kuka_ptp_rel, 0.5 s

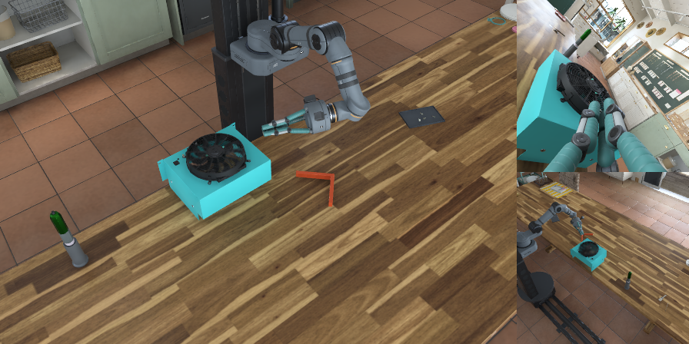R joints 5 5 57 84 -113 117 -166, 518 -352 216, -43 -90 -11, -4 -10 99, 8. Torso joints 662. Base. Camera 1419 -1030 1205, -56 40 -72, 61 79 -4

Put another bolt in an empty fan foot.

PTP_REL {A1 0.01, A2 -0.01, A3 0.28, A4 -0.44, A5 -0.07, A6 0.09, A7 -0.27}
GRIP(6.2)
SET_base({forward 0.0, left -9.3, turn_left 0.00})
